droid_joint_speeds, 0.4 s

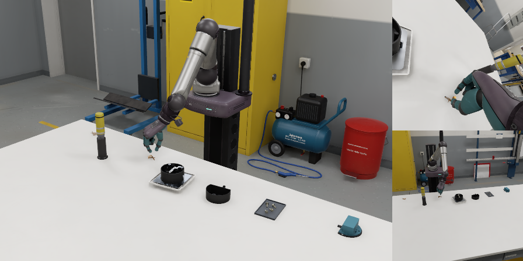R joints -35 42 -22 105 -42 25 84, 543 61 54, -14 -12 -98, 86 -50 -6, 5, tips 15 33 124, 16 61 125, 7 44 74, -10 40 66, -21 39 59. Torso joints 630. Base. Camera 1855 1256 880, -74 -55 -38, -60 80 1

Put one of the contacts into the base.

[-0.01, 0.04, -0.02, 0.01, -0.02, -0.04, 0.04, 0.95, 0.000, 0.000, 0.000, 0.000, 0.000, 0.000, 0.000, 0.000, 0.000, 0.000, 0.000, 0.000, 0.000, 0.000, 0.000, 0.000, 0.000, 0.000, 0.000]
